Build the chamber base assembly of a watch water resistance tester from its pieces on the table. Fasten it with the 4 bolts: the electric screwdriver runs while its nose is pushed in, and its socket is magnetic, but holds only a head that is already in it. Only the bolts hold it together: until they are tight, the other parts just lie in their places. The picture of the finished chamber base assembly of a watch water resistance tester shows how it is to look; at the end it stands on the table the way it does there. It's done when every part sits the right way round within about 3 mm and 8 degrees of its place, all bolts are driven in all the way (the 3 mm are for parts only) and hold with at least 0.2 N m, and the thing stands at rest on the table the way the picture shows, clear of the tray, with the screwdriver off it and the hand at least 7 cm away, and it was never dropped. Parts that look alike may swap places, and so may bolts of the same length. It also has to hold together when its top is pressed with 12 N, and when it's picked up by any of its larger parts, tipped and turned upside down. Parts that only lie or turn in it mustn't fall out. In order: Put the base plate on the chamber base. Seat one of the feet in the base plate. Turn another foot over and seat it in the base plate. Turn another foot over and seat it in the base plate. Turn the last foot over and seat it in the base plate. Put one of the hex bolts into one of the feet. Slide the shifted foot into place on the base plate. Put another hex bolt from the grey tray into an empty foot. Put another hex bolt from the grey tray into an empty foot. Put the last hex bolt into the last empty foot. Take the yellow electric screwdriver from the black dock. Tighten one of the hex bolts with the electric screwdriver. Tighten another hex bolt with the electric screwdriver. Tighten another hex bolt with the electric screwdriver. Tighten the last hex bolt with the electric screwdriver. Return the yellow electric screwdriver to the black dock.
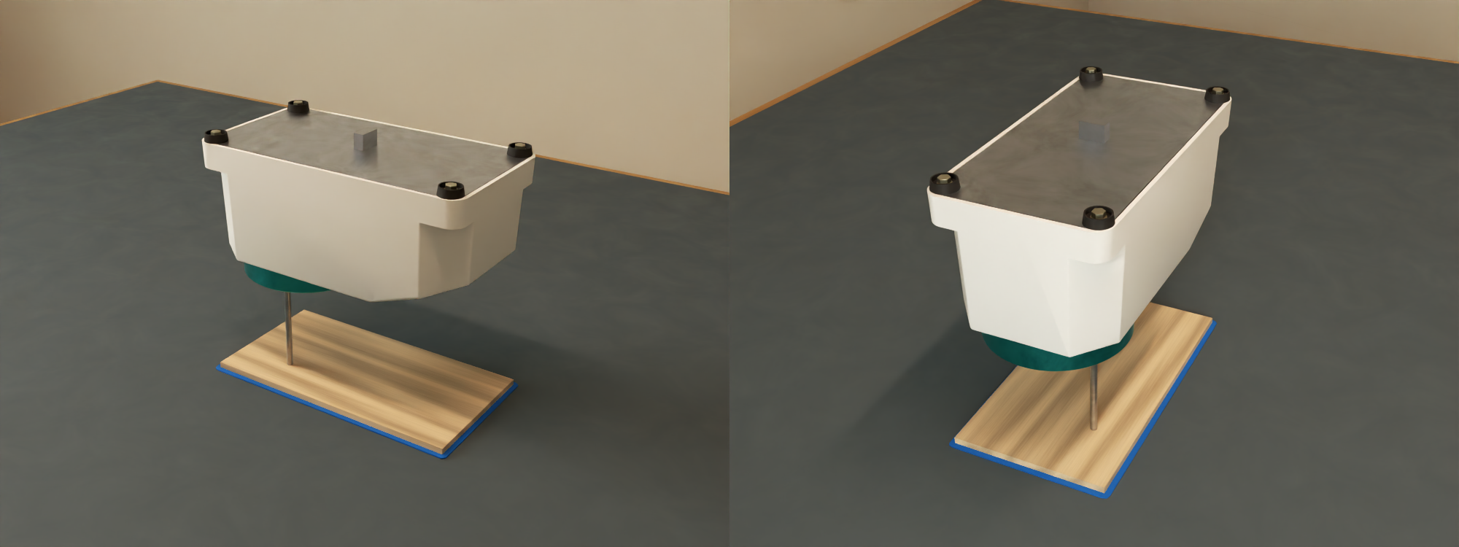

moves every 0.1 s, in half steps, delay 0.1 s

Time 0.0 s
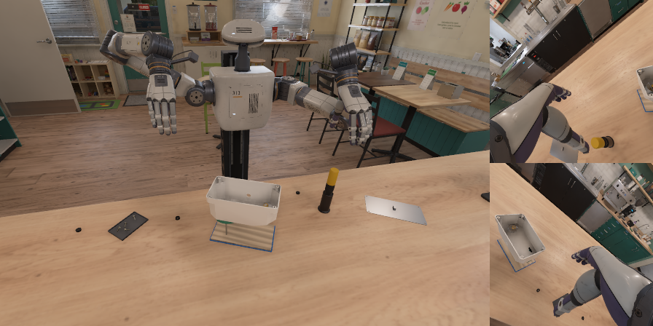C533 R447573424500600500524500403096t515488623i521606624m504606625r487607622l472604602e380534505 L577576419500600500475500597096t515512623i521394624m504394625r487393622l472396602e606588488

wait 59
Lm500501500
Li498500500m500515500r500508501l500501501
Li496500500m500547485r500538496l502520507
Li495500500m501554465r502562471l505552498
Lm502540454r502552451l507562471
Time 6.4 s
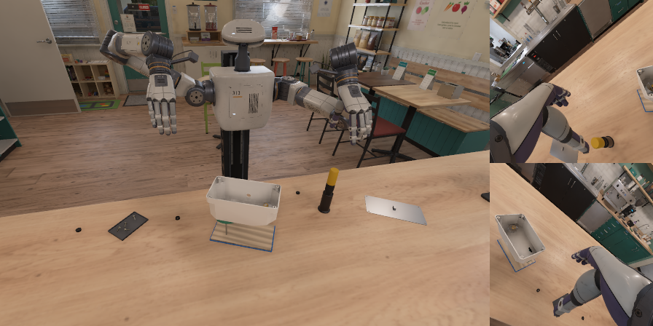C533 R447573424500600500524500403096t515488623i521606624m504606625r487607622l472604602e380534505 L577576419500600500475500597080t515512623i517394624m504440609r487436615l474422609e606588488

Li498500500m502516466r503524452l505539452
Ll502512464
Lm501501495l500499484
hold
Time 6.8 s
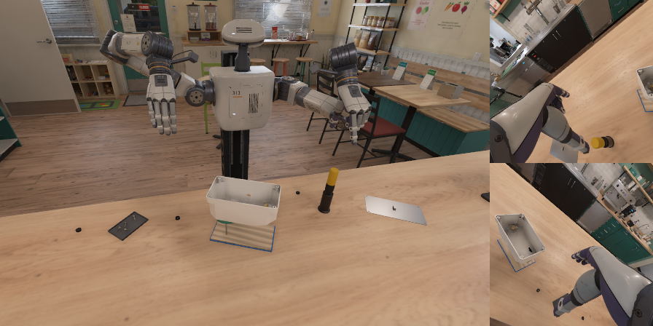C533 R447573424500600500524500403096t515488623i521606624m504606625r487607622l472604602e380534505 L577576419500600500475500597072t515512623i515395624m506456576r490460567l479462563e606588488

Lm500500499r500500499l500499497
hold
Ri499500500m500496500
Ri497500500m500476497r500484501l500495502
Ri496500500m501450480r500456492l502471507
Ri495500500m502446456r502439465l506443491
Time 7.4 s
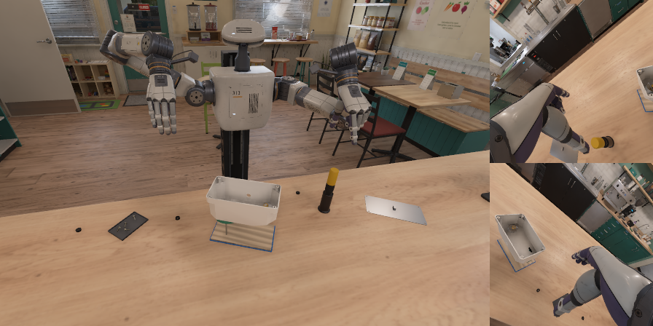C533 R447573424500600500524500403096t515488623i520606624m504597625r487602622l472603603e380534505 L577576419500600500475500597072t515512623i515394624m506456574r490460566l478461560e606588488

Rm502468457r503454448l507443463
Rm501489475r502480459l504468453
Rr501497482l501494469
Rm500499495l500501491
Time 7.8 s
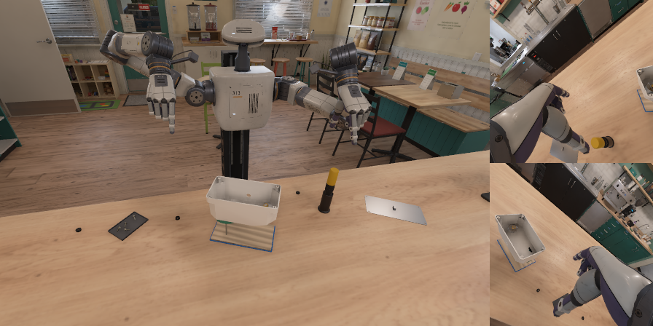C533 R447573424500600500524500403072t515488623i515605624m506544578r490539571l479538566e380534505 L577576419500600500475500597072t515512623i515394624m506456574r490460566l478461560e606588488

Rr500500498l501500498
Rr500501496l500500498
Rr500500498l500500498
Rr500500498
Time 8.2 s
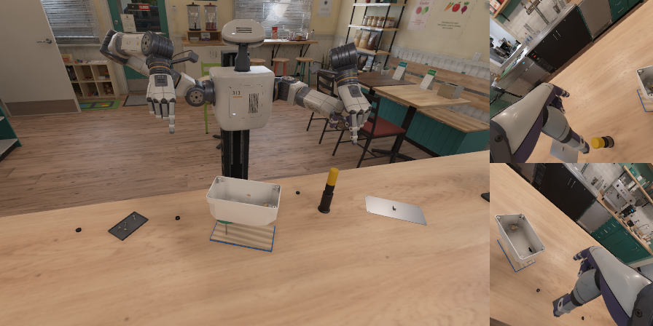C533 R447573424500600500524500403072t515488623i515605624m506544574r490540568l479538561e380534505 L577576419500600500475500597072t515512623i515394624m506456574r490460566l478461560e606588488

Rr500500499l500500499
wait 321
L504504501t500489502i500511502
L511512502500502500500e514504512
L523522503500504500500t500487501i500513500e532504525
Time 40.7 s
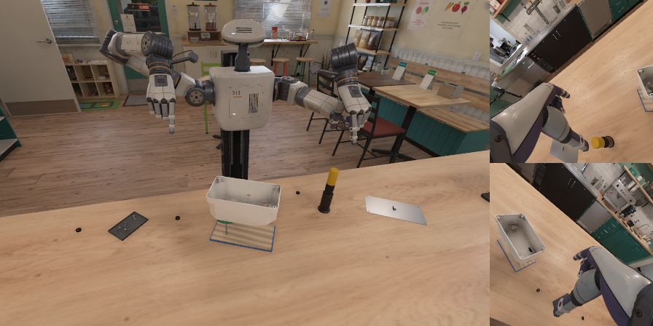C533 R447573424500600500524500403072t515488623i515605624m506544574r490540566l478539560e380534505 L578577419500600500475500597063t515506625i515402626m506456574r490460566l478461560e606588488

Re500502500 L535534507500508500500t500491496i500511492e547502541
L550548508500510500500t500491492i500511487e552516550
L560560511500512500500t500490486i501511484
L569572513500514502500t501490486i501510490
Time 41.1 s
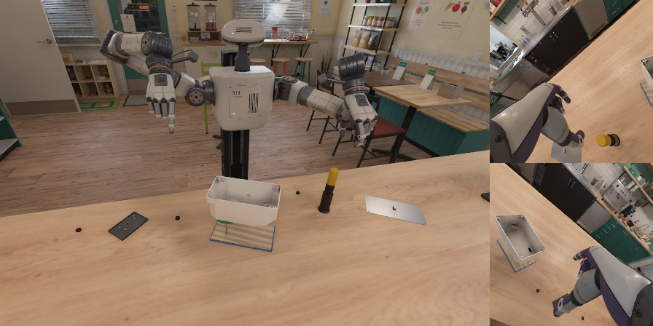C533 R447573424500600500524500403072t515488623i515605624m506544574r490540566l478539560e380534505 L588587421501600500482500598037t516490617i516420613m506456574r490460566l478461560e617592498

L573572513500516502500t501488489i501509495
L579572514500516500500t499498498i499499500
L581568516500514500500t500492497i501507497m500500498r500500498l501500498
L583566515500514500500t501486495i502512495m500500497r500500497
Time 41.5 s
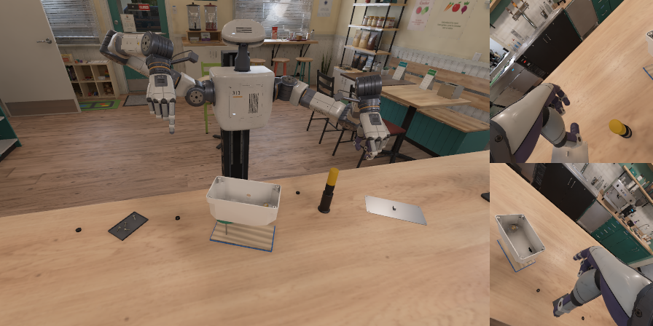C533 R447573424500600500524500403072t515488623i515605624m506544574r490540566l478539560e380534505 L602600424500600501492500600026t516482608i516426608m506456574r490460566l478461560e624599508

L585564513500516500500t502483494i503515494m500500497r500500497l501500497
L585562513498516500500i501509497m500500497r500500497
L585562515498514500500t500508503i498492504m500500502r500500502l500500502
L586564517500514500500i498489505m500501503r500500502l500500502
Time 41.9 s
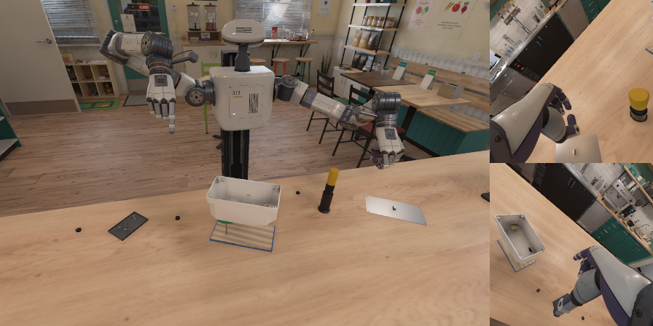C533 R447573424500600500524500403072t515488623i515605624m506544574r490540566l478539560e380534505 L622615427500600500505500600005t517467603i518438604m506456571r490460563l479461557e630606523

L581568516500514500500
L577572514500516500500m500500502r500500502l500500501
L571578513500516500500t500501500
L567584512500514498500
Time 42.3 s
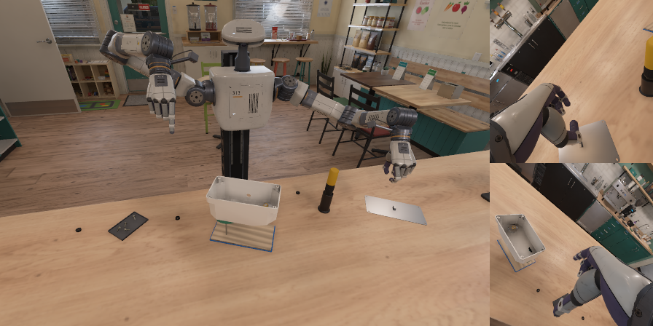C533 R447573424500600500524500403072t515488623i515605624m506544574r490540566l478539560e380534505 L637628430500600500515500599019t517477606i517430607m506457574r490460566l479461559e631608528

L562588510500514498500
L558586509500514500500
L556584507500514500500
L548576509500512498500
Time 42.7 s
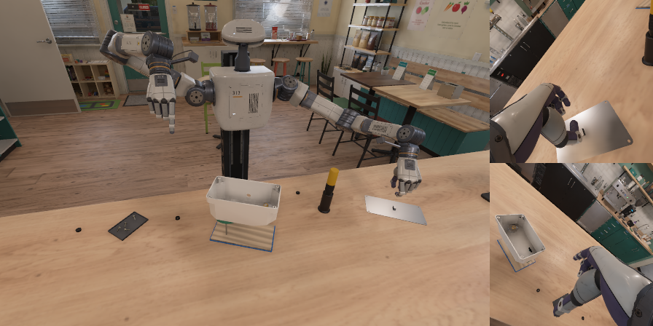C533 R447573424500600500524500403072t515488623i515605624m506544574r490540566l478539560e380534505 L651649432500600501526500597019t517477606i517430607m506457575r490460566l479461559e630613528

L537566506500510498500
L529552506500506500500
L516538501500504500500
L508526501
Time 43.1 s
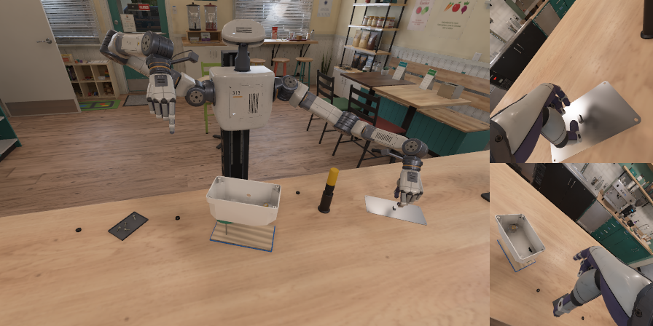C533 R447573424500600500524500403072t515488623i515605624m506544574r490540566l478539560e380534505 L658660433500600500531500595019t517477606i517430607m506457575r490460566l479461559e627615525

L502516500
L500510500
hold
hold
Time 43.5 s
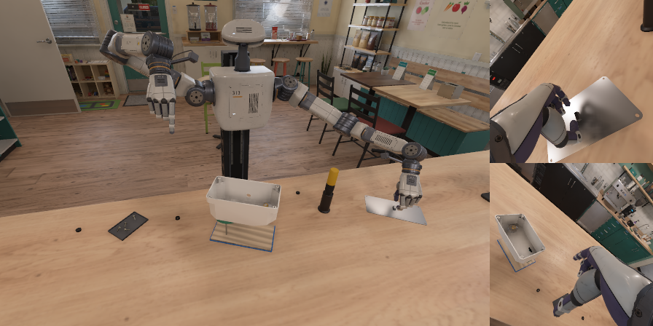C533 R447573424500600500524500403072t515488623i515605624m506544574r490540566l478539560e380534505 L658663433500600500532500595019t517477606i517430607m506457575r490460566l479461559e627616524

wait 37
Lt500499500i500501500
L500504502t500497499i500503499m500500498r500500499l500500499
L502508502t500494499i501505499m500500497r500500497l500500497
L502514502498502500500i501505499m500500497
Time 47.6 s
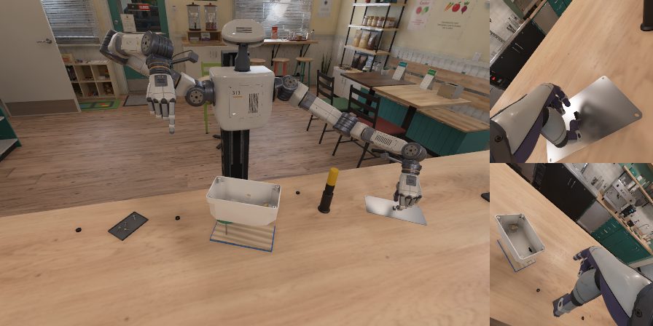C533 R447573424500600500524500403072t515488623i515605624m506544574r490540566l478539560e380534505 L658663433500600500531499595015t517474606i517432607m506456573r490460565l479461558e627616524

L500516502t500501501i500499501m500500501r500500501l500500501
L500518502i499497501l500500502
L500516500
L500516500l500500501
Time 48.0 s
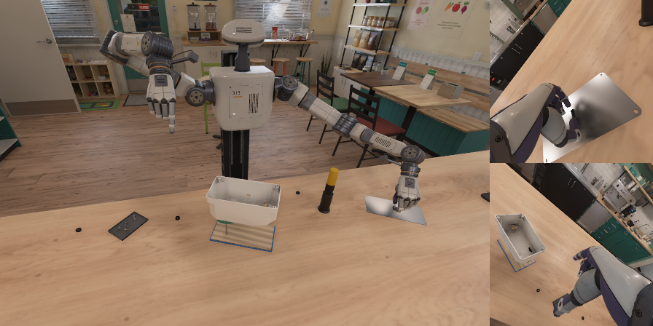C533 R447573424500600500524500403072t515488623i515605624m506544574r490540566l478539560e380534505 L658667434500600500532500595016t517475607i517432607m506456574r490460566l478461559e626618524

L500514502
L500510502
L500506500
hold
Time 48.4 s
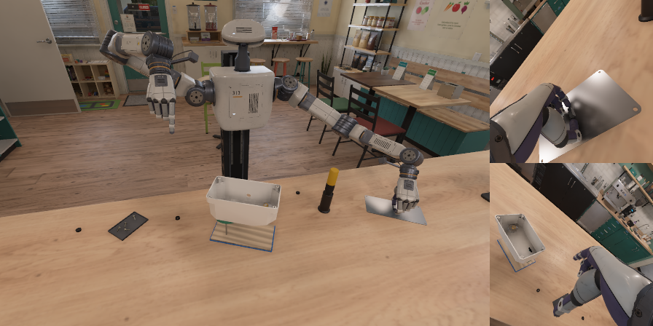C533 R447573424500600500524500403072t515488623i515605624m506544574r490540566l478539560e380534505 L658669434500600500532500595016t517475607i517431608m506456574r490460566l478461559e626618524

hold
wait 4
Lt501495500i501505500
hold
Lt500496500i500505500
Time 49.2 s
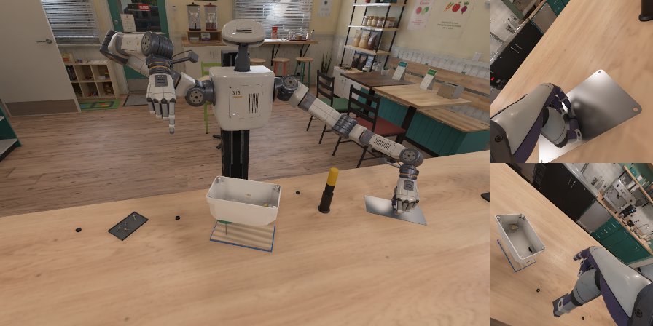C533 R447573424500600500524500403072t515488623i515605624m506544574r490540566l478539560e380534505 L658669434500600500532500595011t518472607i518435608m506456574r490460566l478461559e626618524

Lt500498500i500505500
Li501505500
Lt500498500i500501500
Lt500497500i500499500
hold
Lt500499499i500504499
Lt500498497i501507497m500500497r500500497l501500498
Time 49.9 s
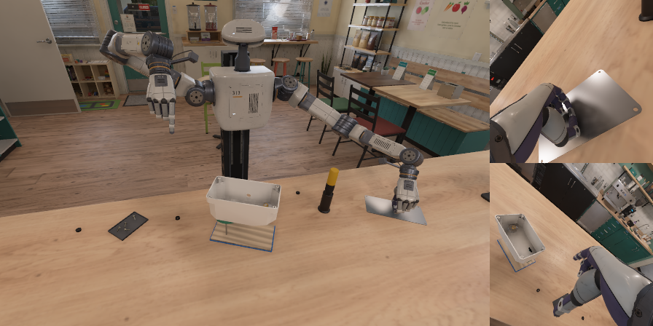C533 R447573424500600500524500403072t515488623i515605624m506544574r490540566l478539560e380534505 L658669434500600500532500595006t518468607i518437608m506456574r490460566l478461559e626618524

Lt500497498i501508497
Lt500496498m500500497r500500497l501500497
Lm500500497r500500497
Lt501495498m500500497l500500498
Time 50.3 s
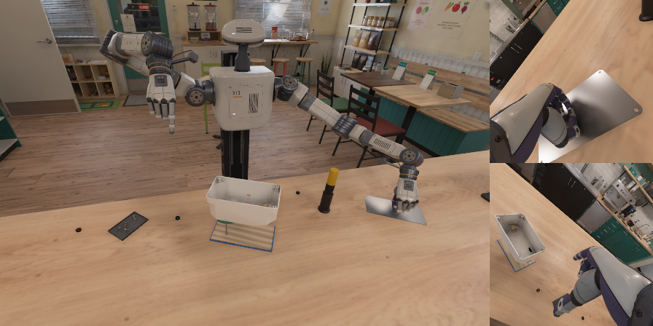C533 R447573424500600500524500403072t515488623i515605624m506544574r490540566l478539560e380534505 L658669434500600500532500595005t517468606i518439608m507456570r491460562l479461556e626618524

Lm500500497r500500497l500500498
Lm500500497l500499498
Lm500500497r500500497l500499498
Lm500500497l500499498
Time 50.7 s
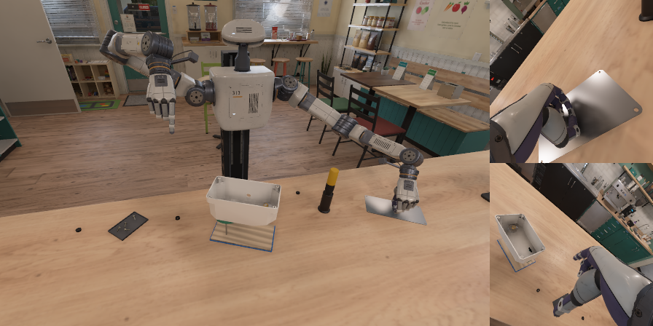C533 R447573424500600500524500403072t515488623i515605624m506544574r490540566l478539560e380534505 L658669434500600500532500595005t518468606i518439608m507456566r491460559l479460554e626618524

Lr499499498l500499498
Lt500496498m500499498l500499498
hold
Lm500499499r500499499
hold
Lr500498499
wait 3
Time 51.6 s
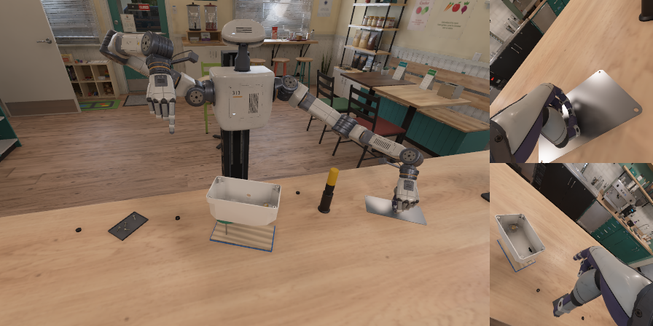C533 R447573424500600500524500403072t515488623i515605624m506544574r490540566l478539560e380534505 L658669434500600500532500595006t518468606i518439608m507455563r490457556l478458551e626618524

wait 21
R500494500 L500494500
R500482500e500484500 L500484500e502482502
R500470500e500468500 L500468500e500466500
R498458502e500454500 L500452500e500454500
R498450502e500448500 L498442500e500446500
